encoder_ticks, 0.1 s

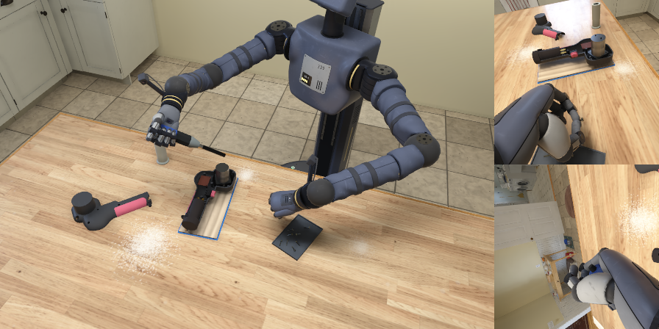R joints 76 11 -45 61 62 -39 136, 795 24 367, 44 84 31, 66 -7 -74, 0, tips 36 65 102, 20 38 69, 5 37 69, -9 33 68, -22 30 67. L joints 90 57 -98 82 126 -63 -25, 539 251 82, -38 -21 -90, -66 74 11, 0, tips 18 -39 106, 20 -51 107, 6 -45 63, -10 -43 56, -22 -42 51. Torso joints 572. Base. Camera 1151 725 1016, -49 -52 -70, -73 69 0
2914,2174,1530,2740,2749,1610,3596,0,36,65,102,20,38,69,5,37,69,-9,33,68,-22,30,67,3068,2697,929,2985,3487,1333,1769,0,18,-39,106,20,-51,107,6,-45,63,-10,-43,56,-22,-42,51,572,0,0,2048

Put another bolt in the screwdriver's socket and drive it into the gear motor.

2903,2177,1528,2746,2745,1612,3599,0,34,75,96,19,45,53,5,44,52,-10,40,47,-21,38,45,3088,2727,904,3073,3422,1447,2016,0,21,-52,97,21,-41,101,6,-45,63,-10,-43,56,-21,-42,51,583,0,0,2048
